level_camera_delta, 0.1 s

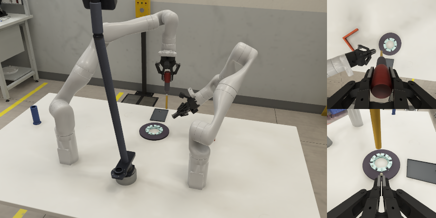R 90 881 1487, -78 61 -10, -10 4 99, 2. L 33 638 1477, -1 100 0, -100 0 8, 34. Camera 991, 1 49 87, 100 -2 0

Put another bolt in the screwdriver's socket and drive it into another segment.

R485503495502499514498 L509513499500500499490
